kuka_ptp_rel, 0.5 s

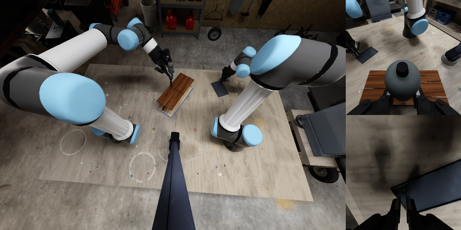R joints -16 16 121 134 77 -103, 566 -363 46, 1 24 -97, -100 5 0, 10. L joints 9 -1 107 85 46 -119, 408 59 283, -36 -64 -68, -87 50 -1, 31. Camera -103 4 839, 37 3 -93, 7 -100 0

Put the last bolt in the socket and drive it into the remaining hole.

R: PTP_REL {A1 -0.21, A2 0.21, A3 0.68, A4 1.12, A5 -0.55, A6 1.67}
L: GRIP(10.2)
